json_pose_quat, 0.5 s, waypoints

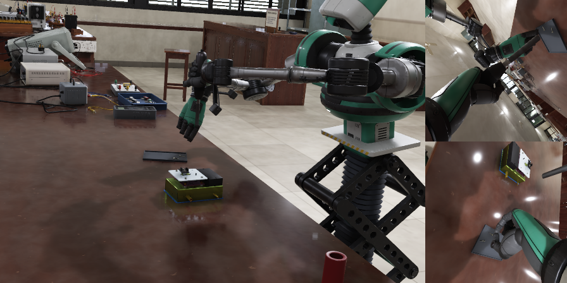R 518 -235 77, 10 -40 -91, 44 84 -32, 0, tips 18 40 107, 19 52 107, 7 44 70, -10 41 62, -22 40 56. L 596 -126 300, 64 -76 -10, 77 63 15, 0, tips 35 -64 103, 20 -39 66, 5 -38 66, -10 -34 62, -22 -32 59. Base. Camera 1106 1400 540, -37 -89 -26, -93 36 8
{"right": {"position": [0.518, -0.235, 0.077], "rotation": [0.096, 0.209, 0.954, -0.190], "gripper": 0.000, "thumb": [0.018, 0.040, 0.107], "index": [0.019, 0.052, 0.107], "middle": [0.007, 0.044, 0.070], "ring": [-0.010, 0.041, 0.062], "little": [-0.022, 0.040, 0.056]}, "left": {"position": [0.596, -0.126, 0.300], "rotation": [0.627, 0.361, 0.648, -0.237], "gripper": 0.000, "thumb": [0.035, -0.064, 0.103], "index": [0.020, -0.039, 0.066], "middle": [0.005, -0.038, 0.066], "ring": [-0.010, -0.034, 0.062], "little": [-0.022, -0.032, 0.059]}, "base": [0.000, 0.000, 0.000]}

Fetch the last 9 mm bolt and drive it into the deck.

{"right": {"position": [0.567, -0.269, 0.045], "rotation": [0.004, 0.155, 0.987, -0.044], "thumb": [0.018, 0.041, 0.106], "index": [0.019, 0.051, 0.107], "little": [-0.021, 0.040, 0.056]}, "left": {"position": [0.595, -0.126, 0.300], "rotation": [0.625, 0.362, 0.649, -0.237], "thumb": [0.034, -0.065, 0.102], "index": [0.020, -0.045, 0.057], "middle": [0.005, -0.045, 0.059], "ring": [-0.010, -0.041, 0.054], "little": [-0.022, -0.042, 0.047]}}
